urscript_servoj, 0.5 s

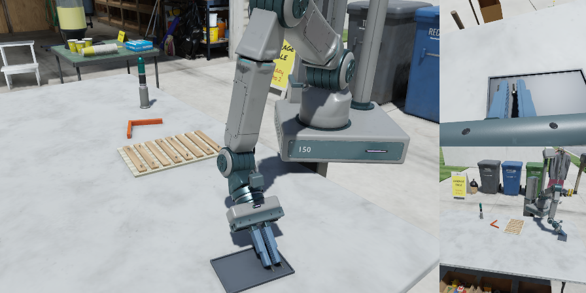R joints 33 53 -8 120 110 55 12, 532 -184 24, 71 34 -61, 43 -90 0, 11. Torso joints 510. Base. Camera 1093 -254 556, -89 -5 -44, -6 100 0
servoj([0.5764, 0.9173, -0.1314, 2.0991, 1.9255, 0.9521, 0.2024])
rq_move(230)
set_torso([0.510])
set_base([0.000, 0.000, 0.0000])

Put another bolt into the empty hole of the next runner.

servoj([0.5793, 0.9350, -0.1310, 2.0891, 1.9285, 0.9559, 0.1926])
set_base([0.000, 0.000, -0.0003])
